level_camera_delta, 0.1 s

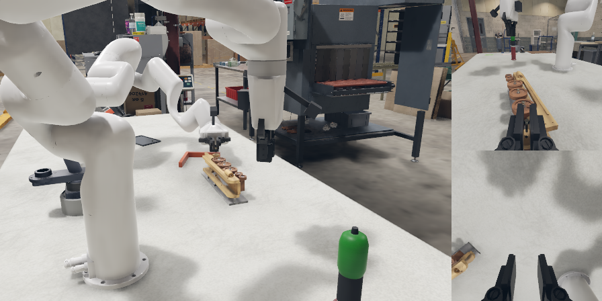R 80 222 756, 1 100 0, -27 0 -96, 26. L -39 340 1219, 8 0 -100, -100 0 -8, 6. Camera 1201, 0 29 96, 100 1 0

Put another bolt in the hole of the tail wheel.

R500500500 L500505500501500499499
